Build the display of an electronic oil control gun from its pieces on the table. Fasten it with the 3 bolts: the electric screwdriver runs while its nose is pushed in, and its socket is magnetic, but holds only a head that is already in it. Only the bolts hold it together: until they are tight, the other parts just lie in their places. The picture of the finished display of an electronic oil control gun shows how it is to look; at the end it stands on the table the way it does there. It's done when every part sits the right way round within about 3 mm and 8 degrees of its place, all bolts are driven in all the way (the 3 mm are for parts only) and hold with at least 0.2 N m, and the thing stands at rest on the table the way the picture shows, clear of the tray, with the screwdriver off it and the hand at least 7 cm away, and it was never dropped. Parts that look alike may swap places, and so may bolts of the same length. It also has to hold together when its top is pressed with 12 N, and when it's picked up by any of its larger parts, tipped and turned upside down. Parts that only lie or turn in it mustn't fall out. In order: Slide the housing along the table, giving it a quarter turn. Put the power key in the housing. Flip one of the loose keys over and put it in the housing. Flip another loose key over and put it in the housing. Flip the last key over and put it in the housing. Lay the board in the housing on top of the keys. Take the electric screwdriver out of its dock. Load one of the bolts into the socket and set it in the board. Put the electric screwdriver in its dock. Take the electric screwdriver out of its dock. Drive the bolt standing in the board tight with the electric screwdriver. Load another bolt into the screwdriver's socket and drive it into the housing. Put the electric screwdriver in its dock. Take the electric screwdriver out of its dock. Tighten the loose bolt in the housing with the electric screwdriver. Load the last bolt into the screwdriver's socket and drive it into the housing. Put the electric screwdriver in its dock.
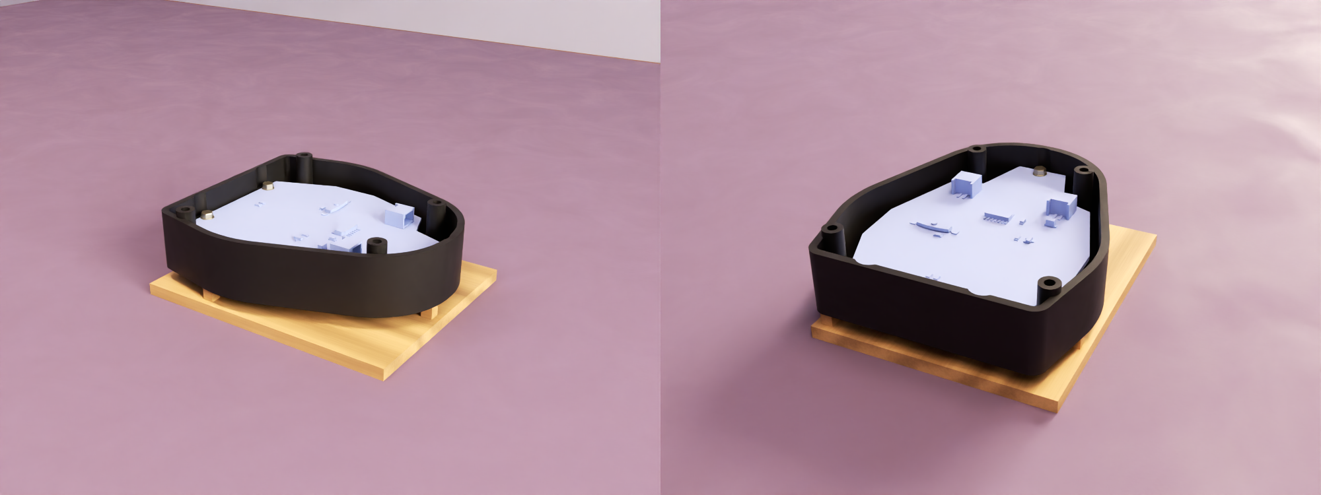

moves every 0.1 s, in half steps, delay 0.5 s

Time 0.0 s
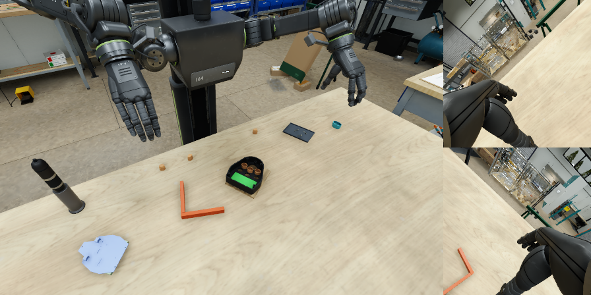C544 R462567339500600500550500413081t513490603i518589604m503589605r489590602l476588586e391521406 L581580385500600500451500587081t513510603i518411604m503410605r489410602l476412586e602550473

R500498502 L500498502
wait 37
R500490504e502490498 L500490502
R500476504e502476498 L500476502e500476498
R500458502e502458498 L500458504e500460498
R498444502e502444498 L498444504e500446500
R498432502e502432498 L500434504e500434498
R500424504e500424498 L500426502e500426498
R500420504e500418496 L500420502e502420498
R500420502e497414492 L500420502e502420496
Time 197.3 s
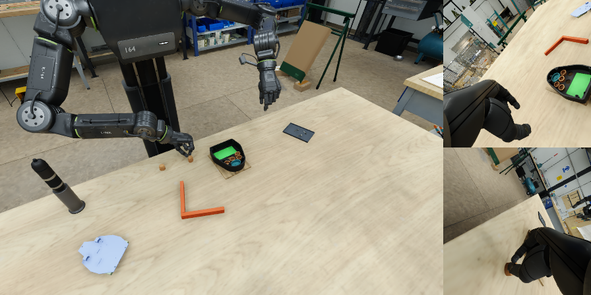C544 R467647393526593475578495562000t513533603i514546603m505537556r492535550l482534545e366595381 L537608416500600501483500599019t513482604i512439605m505463562r492466556l482467550e543562513

Rt500492501i499508501m500499504
Rt500489500i499511500m500500502r500500501l500500501
Rt500488500i500512500m500500502r500501501
Rm500501501
Ri500504500m500501501l500500501
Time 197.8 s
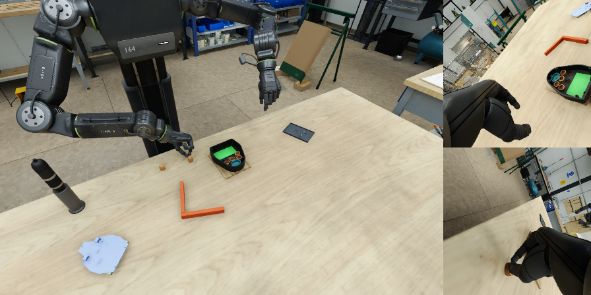C544 R467647393527593473578496563000t513531604i513548605m505536558r492533552l483532547e366595382 L537608416500600500483500599019t513482604i512439605m505463562r492466556l482467550e543562513

Rm500501501r500501501
Rl500501501
hold
R498496502
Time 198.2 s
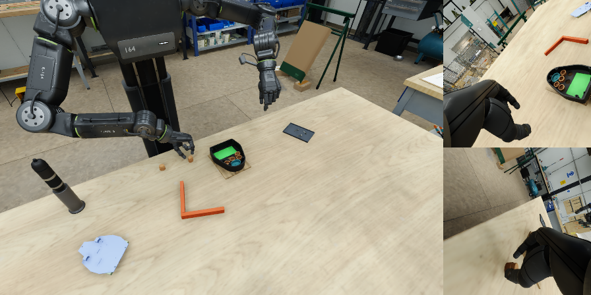C544 R467647393527593473578496563017t513519604i513560605m505535561r492533554l483532549e366595382 L536608416500600500483500599019t513482604i512439605m505463562r492466556l482467550e543562513

R498486502500502500500
R498476502498510500500
R500474502494520500500
R500476504492530499500
R500478506492536497500
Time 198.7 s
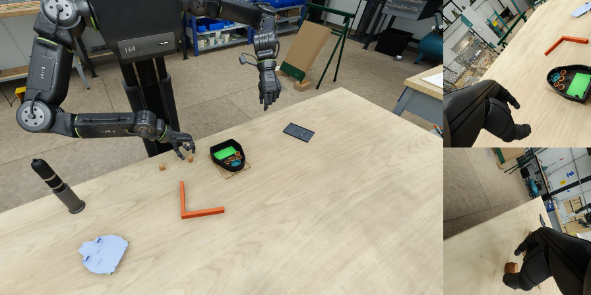C544 R467647393527593473578496563021t512516605i513563605m505537562r492534555l482533550e366595382 L536608416500600500483500599019t513482604i512439605m505463562r492466556l482467550e543562513

R502480506490538497500
R502482506490540499500
R502482504490540499500
R502480504490540499500
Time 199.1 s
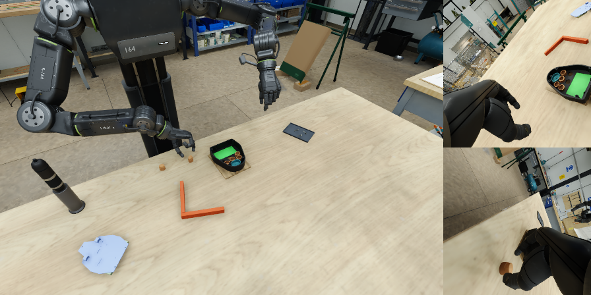C544 R467643393524592469584497555021t512516605i513563605m505537562r492534555l482533550e365597384 L536608416500600500483500599019t513482604i512439605m505463562r492466556l482467550e543562513

R500480504490538499500
R500480504490538499500
R500482504490532499500
R500488504492520499500
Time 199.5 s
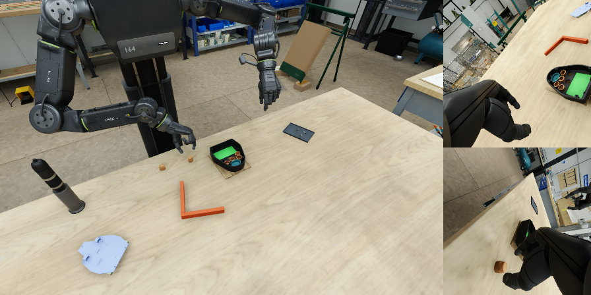C544 R467640393516590459594499533021t512516605i513563605m505537562r492534555l482533550e365604392 L536608416500600500483500599019t513482604i512439605m505463562r492466556l482467550e543562513

R498494502496510500500
hold
hold
hold
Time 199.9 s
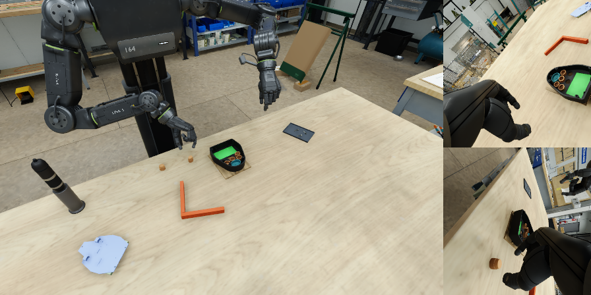C544 R467637393506588452599500511021t512516605i513563605m505537562r492534555l482533550e369609401 L537608416500600500483500599019t513482604i512439605m505463562r492466556l482467550e543562513

hold
hold
hold
hold
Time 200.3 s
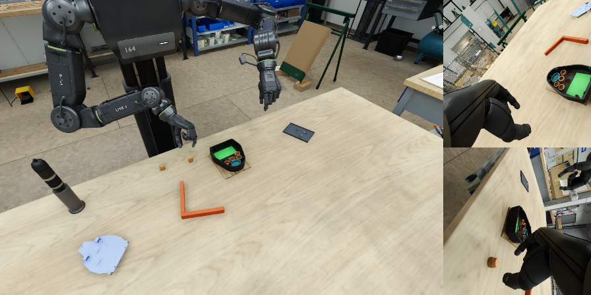C544 R467636394504587450600500507021t512516605i513563605m505537562r492534555l482533550e370610402 L537608416500600500483500599019t513482604i512439605m505463562r492466556l482467550e543562513

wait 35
R500500500500498500500
R502502498506490504500
R504504496513480509500
R505504492519472513500
R505504490523468514500
R507504490523468516500
R507504492523468516500
R507504492523468516500
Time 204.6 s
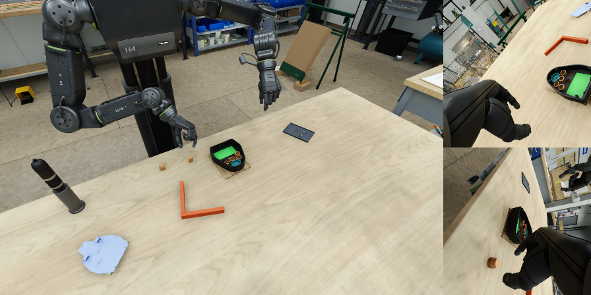C544 R468637393504588453599502512021t512516605i513563605m505537562r492534555l482533550e371609400 L537608416500600500483500599019t513482604i512439605m505463562r492466556l482467550e543562513

R507504492523468516500
R507502492523468516500
R507502492523468514500
R508504493525468514500e539470462
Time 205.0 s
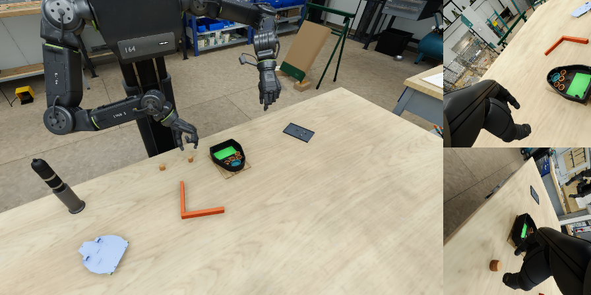C544 R469638392503594466594508532021t512516605i513563605m505537562r492534555l482533550e374604391 L537608416500600500483500599019t513482604i512439605m505463562r492466556l482467550e543562513

R508504493523468516500e543464459
R509504491523468516500e547458457
R507504490523470516500e548458463
R507504490523470516500e552460469
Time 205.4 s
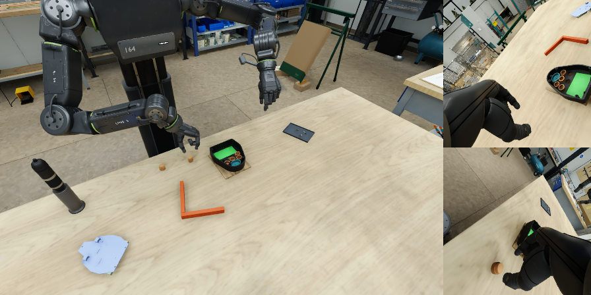C544 R471639391499598480585511552021t512516605i513563605m505537562r492534555l482533550e379600384 L537608416500600500483500599019t513482604i512439605m505463562r492466556l482467550e543562513

R507504492523470516500e558462476
R508504493523468516500e563464480
R508504493523468514500e569466488
R507506492521468513500e570468495
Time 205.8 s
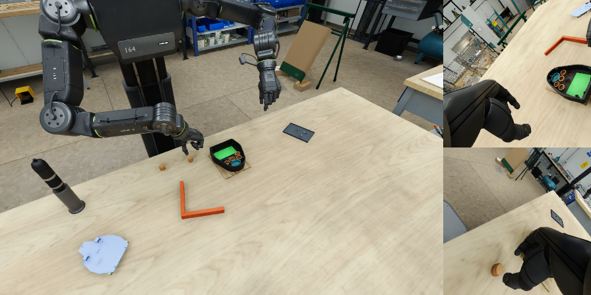C544 R472640390492599493572510569021t512516605i513563605m505537562r492534555l482533550e387593377 L537608416500600500483500599019t513482604i512439605m505463562r492466556l482467550e543562513

R502510496521470513500e570470501
R488518503515476511500e546478501
R473524510509484509500e516488497
R469526512
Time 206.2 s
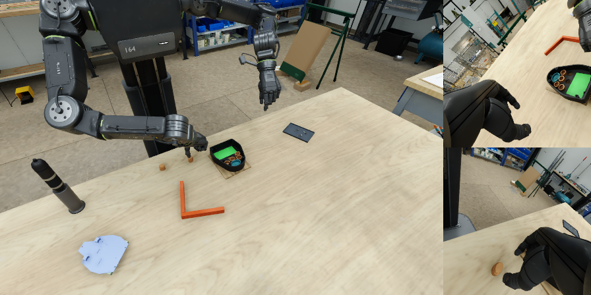C544 R474641389483598505556505583021t512516605i513563605m505537562r492534555l482533550e398586373 L537608416500600500483500599019t513482604i512439605m505463562r492466556l482467550e543562513

R473528510502498502500e492500495
R484526507
R492524503e506496500
R496516502
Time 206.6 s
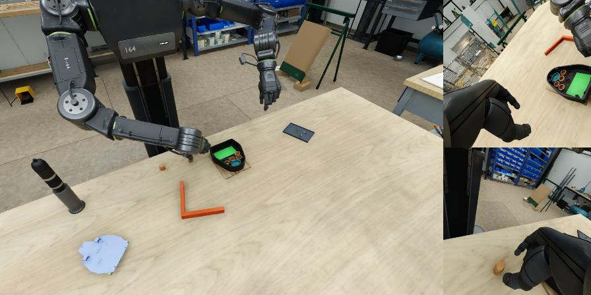C544 R472644390475596512542500591021t512516605i513563605m505537562r492534555l482533550e406582373 L537608416500600500483500599019t513482604i512439605m505463562r492466556l482467550e543562513

hold
hold
Rt500503500i500498500
Rt500508500i500492500
